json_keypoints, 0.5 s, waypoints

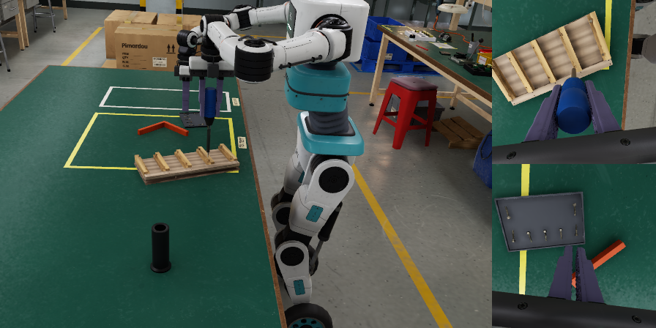R 494 -178 74, 0 10 -99, -7 99 10, 6. L 382 176 201, 0 -1 -100, -98 -17 0, 35. Base. Camera 314 1519 724, -4 -89 -46, -100 0 7
{"right": {"points": [493.6, -190.6, 192.9, 494.8, -191.1, 72.2, 493.0, -165.2, 74.9]}, "left": {"points": [381.7, 176.9, 321.0, 354.8, 171.4, 200.9, 409.2, 181.0, 201.0]}, "base": [0.0, 0.0, 0.000]}

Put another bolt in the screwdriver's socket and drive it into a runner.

{"right": {"points": [495.4, -195.7, 170.2, 499.1, -208.3, 50.1, 491.5, -181.2, 50.4]}, "left": {"points": [381.6, 176.9, 322.0, 371.9, 174.4, 202.0, 391.8, 177.9, 202.0]}, "base": [-0.1, 0.0, 0.000]}
